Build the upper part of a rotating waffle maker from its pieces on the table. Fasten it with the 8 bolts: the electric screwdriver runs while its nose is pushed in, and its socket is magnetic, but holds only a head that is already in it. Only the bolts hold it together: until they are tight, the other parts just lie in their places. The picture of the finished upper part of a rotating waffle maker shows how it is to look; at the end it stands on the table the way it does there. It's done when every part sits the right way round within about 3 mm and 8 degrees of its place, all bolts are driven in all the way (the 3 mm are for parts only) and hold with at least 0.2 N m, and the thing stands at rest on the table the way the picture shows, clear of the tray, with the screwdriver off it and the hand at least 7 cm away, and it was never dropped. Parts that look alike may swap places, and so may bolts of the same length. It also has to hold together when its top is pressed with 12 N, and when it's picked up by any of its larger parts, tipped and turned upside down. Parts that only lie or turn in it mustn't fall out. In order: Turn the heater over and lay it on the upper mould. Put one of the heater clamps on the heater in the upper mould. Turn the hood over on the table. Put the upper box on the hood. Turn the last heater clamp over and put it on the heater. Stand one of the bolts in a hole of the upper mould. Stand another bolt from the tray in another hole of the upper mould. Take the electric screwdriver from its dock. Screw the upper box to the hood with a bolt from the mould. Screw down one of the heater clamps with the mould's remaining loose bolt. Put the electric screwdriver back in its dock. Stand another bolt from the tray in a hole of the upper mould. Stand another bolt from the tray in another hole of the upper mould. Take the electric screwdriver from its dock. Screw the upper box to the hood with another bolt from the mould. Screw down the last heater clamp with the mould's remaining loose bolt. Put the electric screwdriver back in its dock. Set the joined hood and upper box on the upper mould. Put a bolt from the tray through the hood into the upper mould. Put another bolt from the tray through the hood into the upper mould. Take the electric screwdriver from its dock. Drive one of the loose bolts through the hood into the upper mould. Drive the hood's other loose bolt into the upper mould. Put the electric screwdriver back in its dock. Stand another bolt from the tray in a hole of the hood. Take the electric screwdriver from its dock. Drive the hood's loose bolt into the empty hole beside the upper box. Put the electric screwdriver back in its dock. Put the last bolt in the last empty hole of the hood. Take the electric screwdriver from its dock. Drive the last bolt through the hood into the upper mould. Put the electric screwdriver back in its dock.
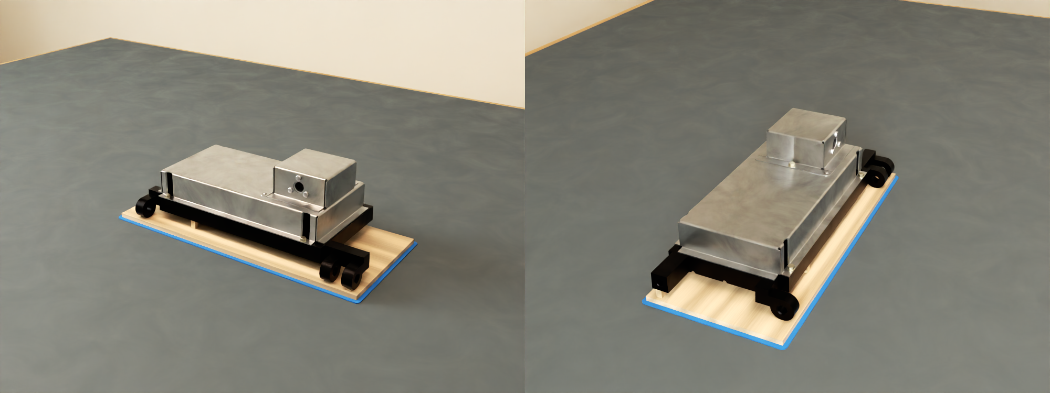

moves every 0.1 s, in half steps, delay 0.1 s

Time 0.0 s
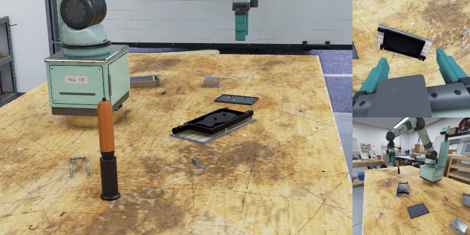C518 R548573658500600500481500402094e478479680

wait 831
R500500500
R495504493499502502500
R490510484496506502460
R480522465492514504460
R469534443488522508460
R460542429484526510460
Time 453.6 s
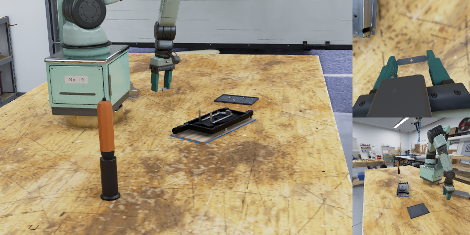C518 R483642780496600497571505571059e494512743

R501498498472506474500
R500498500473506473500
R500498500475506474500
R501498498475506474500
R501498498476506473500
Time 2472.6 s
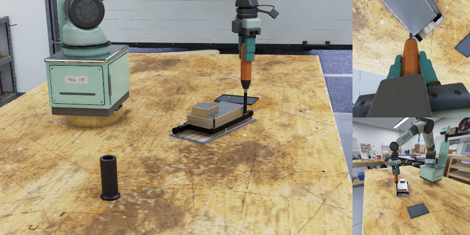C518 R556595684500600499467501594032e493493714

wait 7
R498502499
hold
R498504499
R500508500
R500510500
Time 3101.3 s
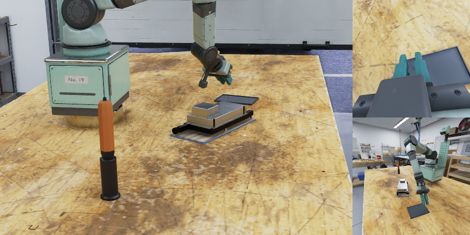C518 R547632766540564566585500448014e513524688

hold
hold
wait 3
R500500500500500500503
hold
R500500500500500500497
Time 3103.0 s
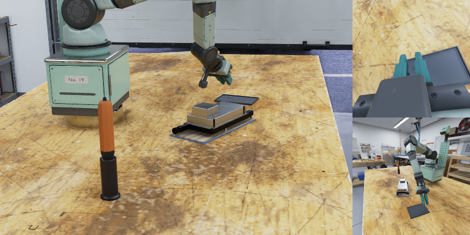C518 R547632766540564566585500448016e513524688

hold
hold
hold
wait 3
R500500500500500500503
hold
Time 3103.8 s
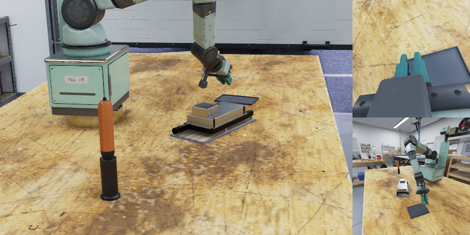C518 R547632766540564566585500448016e513524688

R500500500500500500497
hold
hold
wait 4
R500500500500500500503
hold
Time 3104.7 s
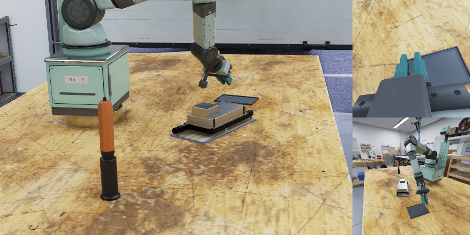C518 R547632766540564566585500448014e513524688

R500500500500500500497
hold
hold
hold
hold
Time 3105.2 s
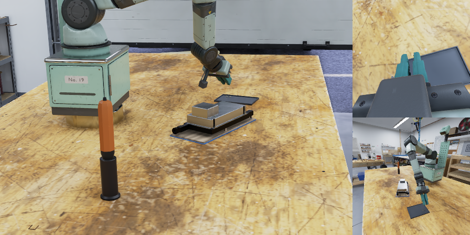C518 R547632766540564566585500448011e513524688

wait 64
R500496500500502503500
R503492500501504506500
R503490497498508512500
R503494497498514519500
R501500498497520526500
R503506497496524530500
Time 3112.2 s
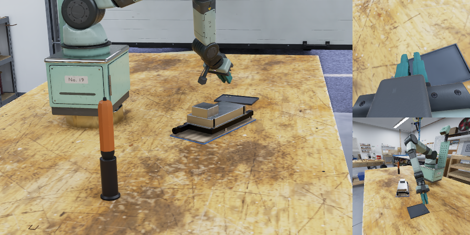C518 R548631766539568562580508441011e512521690

R503508497496524530500
R501508496494524529500
R503506497494526529500
R504506498493528528500
R503508497494528526500
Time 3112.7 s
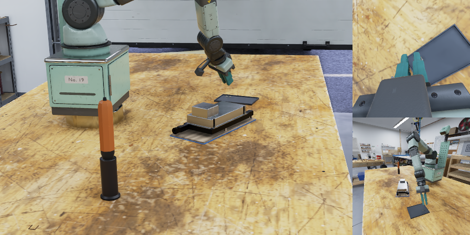C518 R549633765531581550558526422011e510516697

R501508498494530526500
R500510497492530525500
R500508500491530524505
R501508498491530524500
R501508498491530524500
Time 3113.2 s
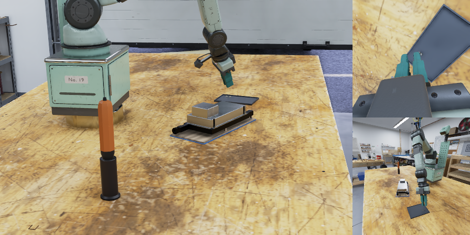C518 R549635764523590537528530409016e507513711

R501508498491532521500
R500508500489532520500
R500508500488532518500
R501508498488532518500
R500508500488534518500
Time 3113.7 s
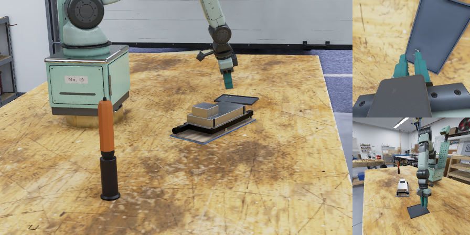C518 R549637764514596523495524403016e503512727

R501510498486534517500
R500510500487532515500
R500510500486534514500
R502508501484534513500
R500510500485532511500
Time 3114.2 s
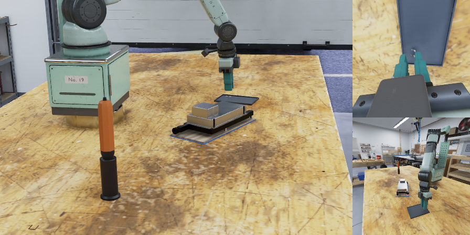C518 R549640764505600508463509407016e498518742

R500516500488528508500
R498520499489522507500
R500520500493512505500
R500518497
R500512497500502500500
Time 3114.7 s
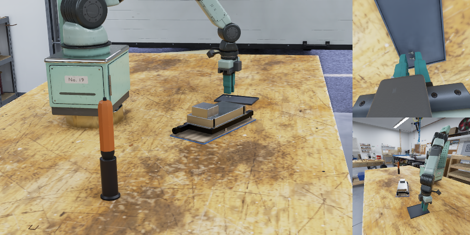C518 R549644764500600500448500414016e497525748

hold
hold
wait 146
R500500500499498502500
R500502500496496502500
R500506500496496502500
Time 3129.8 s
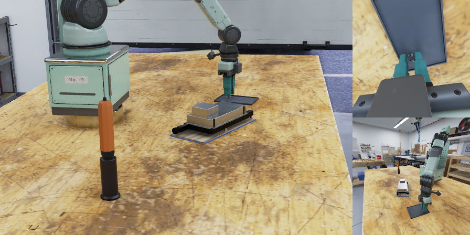C518 R549645764499600499449499414016e497526748

R500508500
R498510499500498500500
R500510500
R500508500
R500506500
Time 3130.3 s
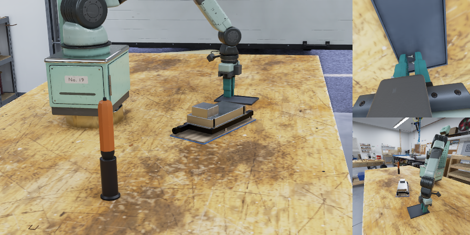C518 R549647764499600498450498413016e497528749

R500504500
hold
hold
hold
hold
hold
hold
hold
hold
hold
hold
hold
hold
hold
hold
hold
hold
hold
hold
hold
hold
hold
R500500500
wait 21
R502502501
hold
hold
hold
hold
hold
hold
hold
hold
hold
hold
hold
hold
hold
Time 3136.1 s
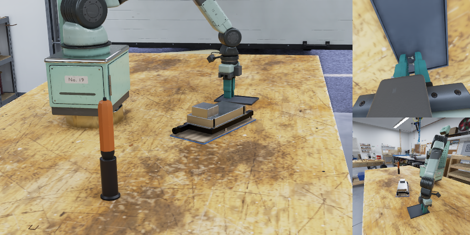C518 R549647764499600499450498413016e497528749

hold
hold
hold
hold
hold
hold
hold
hold
hold
R500500500
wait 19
R500502500
R502502501
R502504501
hold
hold
hold
hold
hold
R502504501500500500497
hold
hold
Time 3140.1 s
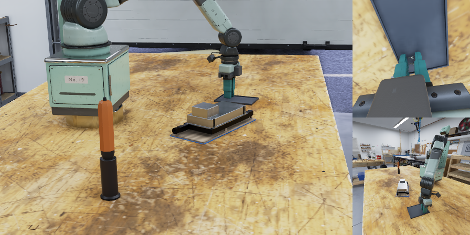C518 R549647764499600499450498413013e497528749

R498504499500500500497
hold
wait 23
R498502499
R498498499
R498494496
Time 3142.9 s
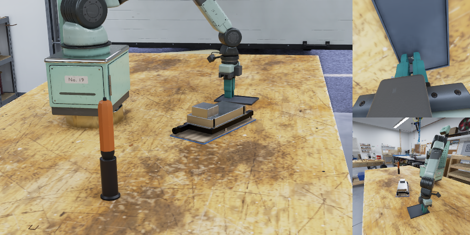C518 R549647764499600499450498413011e497528749

R495486491
R491484482501502498500
R488492474503502500500
R486500473503502500500
R489504478503502500500
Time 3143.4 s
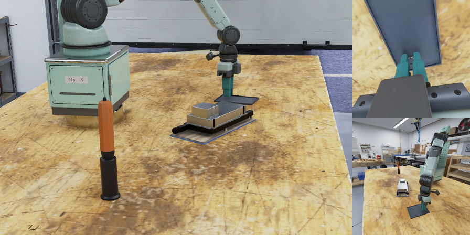C518 R546645759500600500449500414011e498523746

R494504485501502498500
hold
R498502499
hold
hold
hold
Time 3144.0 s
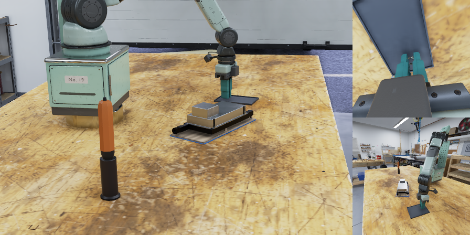C518 R546646757500600501449501414011e498522745

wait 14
R501502498
R501504498
R500506500
hold
R500504500
R500504500
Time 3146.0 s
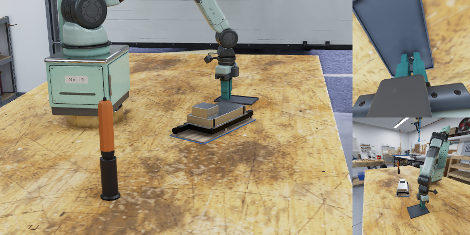C518 R546647757500600501449501414011e498523745

R498504499
R499504502
hold
R500500500
hold
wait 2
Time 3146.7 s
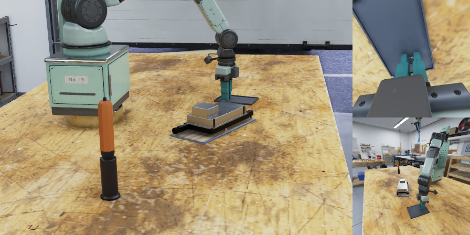C518 R546647757500600501449501414011e498523745

hold
hold
hold
hold
hold
hold
hold
hold
hold
hold
hold
hold
hold
hold
hold
hold
hold
hold
hold
hold
hold
hold
hold
hold
hold
R500500500500500500505
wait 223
R500498500
R500494500
R500490500503496500500
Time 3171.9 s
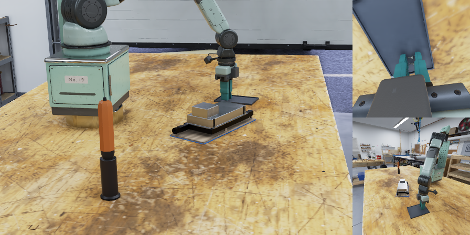C518 R546647757500600501449501414016e498523745

R500484500505488497500
R500482500508480494500
R500486500512474489500
R500490500515470489497
R500490500513468487500
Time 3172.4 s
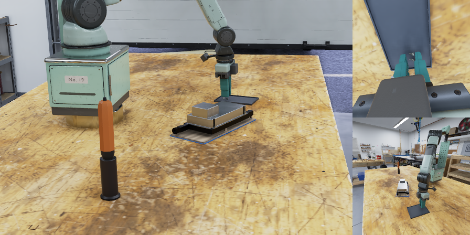C518 R546643757507599511469513406016e500517737

R499488502514468486500
R496490502513468485500
R500488500511468483500
R499490502511468483500
R500490500511468483500
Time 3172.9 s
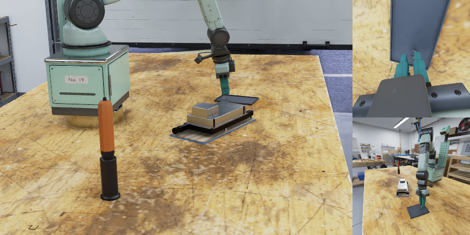C518 R545641758516596523497524403013e505512722

R500488500510468482503
R502488501511470480500
R500490503509470479500
R499490502509470479497
R499490502508470478500
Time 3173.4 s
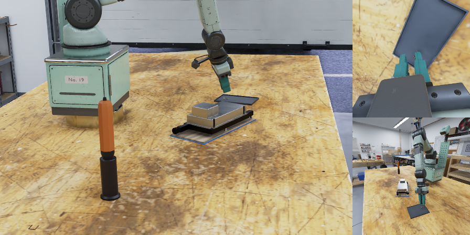C518 R545638758524590537529529409016e508513706

R500490500509472476500
R497492503508472475500
R499490502508472475500
R499490504506472474500
R499490502506474474500
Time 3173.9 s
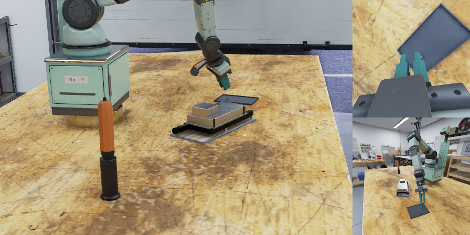C518 R545635758533581549557524422013e510516694

R497490503506476474503
R499490502504476473500
R497490503503476471500
R497492503503476471497
R499496502503480474500
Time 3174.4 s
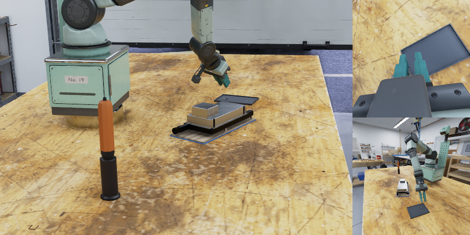C518 R545632759540569560579508439016e511519688

R497498503502484478500
R497502503503488484500
R499502502502494491500
R500502500
hold
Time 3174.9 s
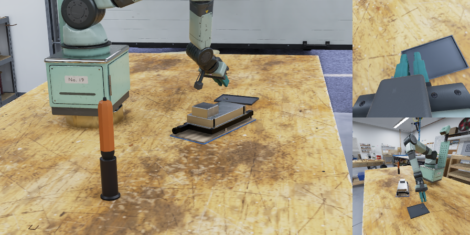C518 R544632760542564564583500445013e512522686

R500500500500500500503
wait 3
R501500498500500500503
R501500498500500500503
R500500500500500500497
hold
hold
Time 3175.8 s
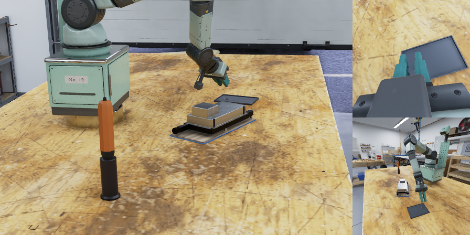C518 R544632760542564564583500445016e512522686

hold
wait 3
R500500500500500500503
hold
R500500500500500500497
hold
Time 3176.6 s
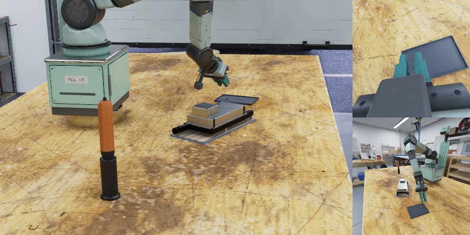C518 R544632760542564564583500445014e512522686

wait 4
R500500500500500500503
hold
hold
R500500500500500500497
hold
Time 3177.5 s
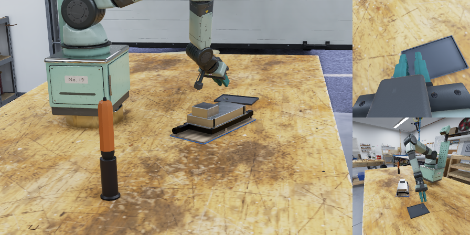C518 R544632760542564564583500445016e512522686

hold
hold
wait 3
R500500500500500500503
hold
R500500500500500500497
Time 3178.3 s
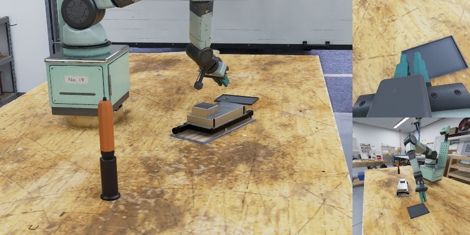C518 R544632760542564564583500445016e512522686

hold
hold
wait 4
R500500500500500500503
hold
hold
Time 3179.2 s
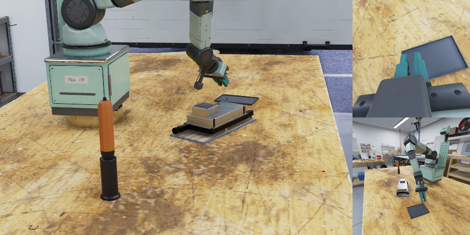C518 R544632760542564564583500445016e512522686

R500500500500500500497
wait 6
R500500500500500500503
hold
hold
hold
R500500500500500500503
R500500500500500500503
R500500500500500500503
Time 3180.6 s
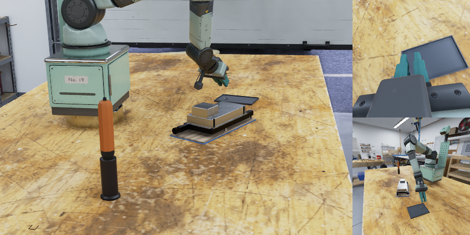C518 R544632760542564564583500445016e512522686

R500500500500500500497
hold
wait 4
R500500500500500500503
hold
hold
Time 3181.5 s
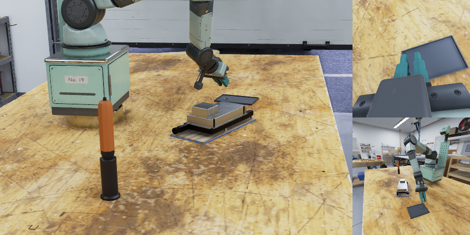C518 R544632760542564564583500445016e512522686

R500500500500500500497
hold
hold
hold
hold
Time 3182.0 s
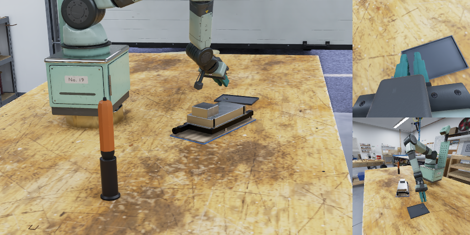C518 R544632760542564564583500445013e512522686

hold
hold
R500500500500500500503
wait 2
R502500501500500500497
hold
R500500500
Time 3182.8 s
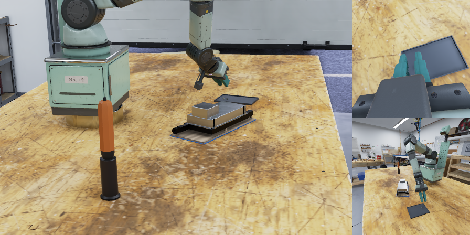C518 R544632760542564564583500445013e512522686

hold
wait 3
R500500500500500500503
hold
R500500500500500500497
hold
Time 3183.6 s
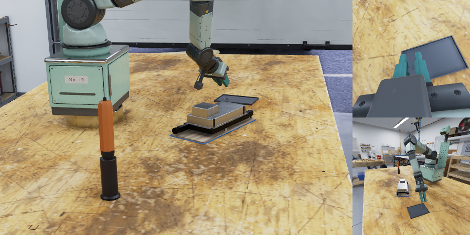C518 R544632760542564564583500445013e512522686

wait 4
R500500500500500500503
hold
hold
R500500500500500500497
hold
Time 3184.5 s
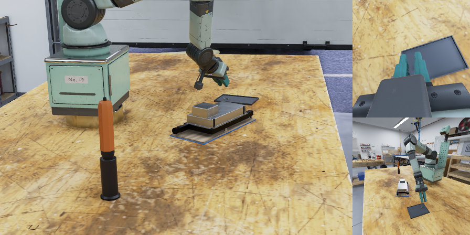C518 R544632760542564564583500445016e512522686

hold
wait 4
R500500500500500500503
hold
R500500500500500500497
hold
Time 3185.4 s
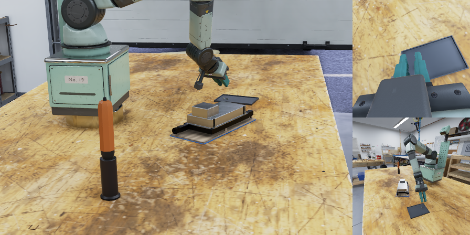C518 R544632760542564564583500445016e512522686

hold
hold
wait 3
R500500500500500500503
hold
hold
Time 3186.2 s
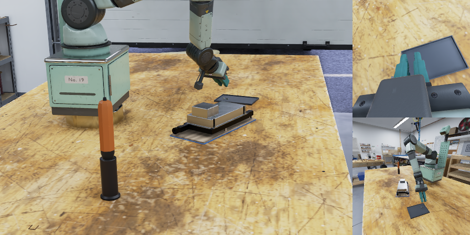C518 R544632760542564564583500445016e512522686

R500500500500500500497
hold
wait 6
R500500500500500500503
hold
hold
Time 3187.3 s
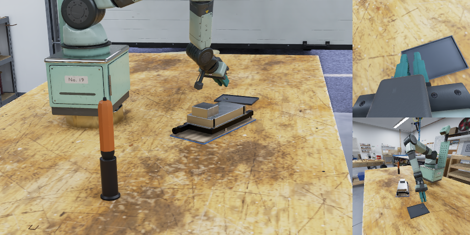C518 R544632760542564564583500445015e512522686

R500500500500500500497
hold
hold
hold
hold
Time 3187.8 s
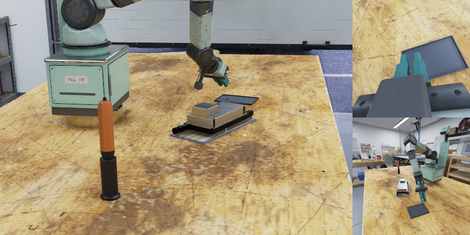C518 R544632760542564564583500445013e512522686

hold
hold
R500500500500500500503
hold
hold
R500500500500500500497
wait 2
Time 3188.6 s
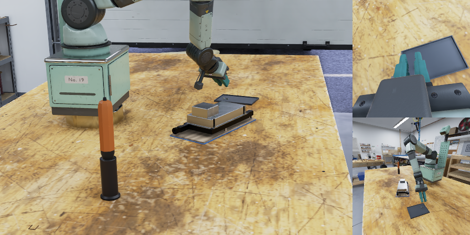C518 R544632760542564564583500445013e512522686

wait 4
R500500500500500500503
hold
R500500500500500500497
hold
hold
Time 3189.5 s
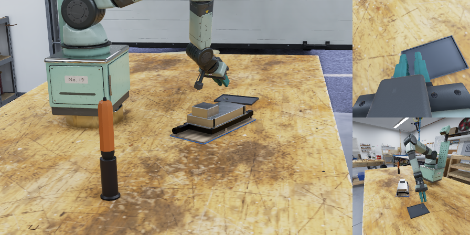C518 R544632760542564564583500445016e512522686

hold
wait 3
R500500500500500500503
hold
R500500500500500500497
hold
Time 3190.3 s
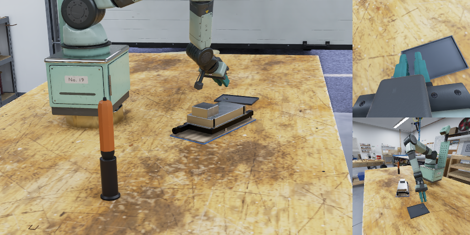C518 R544632760542564564583500445013e512522686

hold
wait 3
R500500500500500500503
hold
hold
R500500500500500500497
